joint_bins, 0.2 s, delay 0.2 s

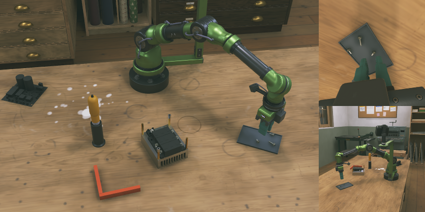R joints -38 55 -1 52 -22 92 -29, 429 357 86, -11 2 -99, 61 -79 -8, 18. Camera 1372 -139 1070, -74 10 -66, 13 99 0

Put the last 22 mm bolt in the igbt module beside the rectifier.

123 146 124 103 123 140 135 48
